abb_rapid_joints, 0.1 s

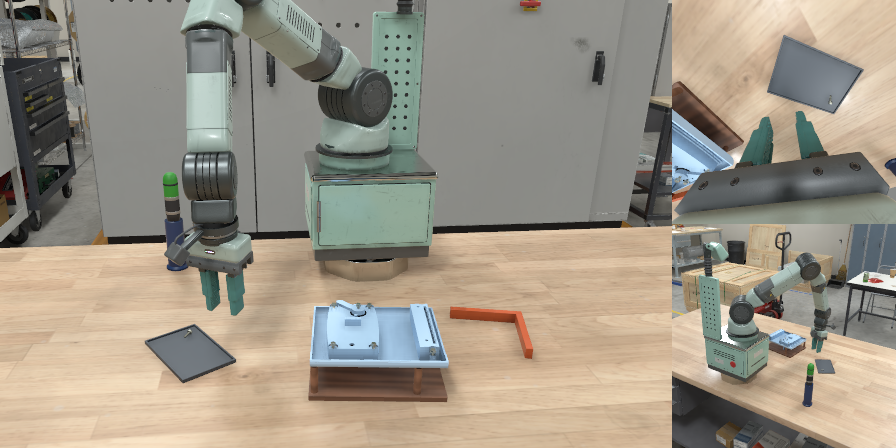R joints 56 50 25 111 -38 33 -157, 344 -291 95, -8 4 -100, -46 -89 0, 34. Camera 1257 -218 573, -93 11 -35, 11 99 1
MoveAbsJ [56.0,50.0,24.8,110.7,-38.2,33.3,-157.1], vmax, fine, tool0;
g_MoveTo 33.7;

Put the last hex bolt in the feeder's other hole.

MoveAbsJ [59.9,53.3,22.2,109.9,-41.9,28.3,-157.3], vmax, fine, tool0;
g_MoveTo 36.7;
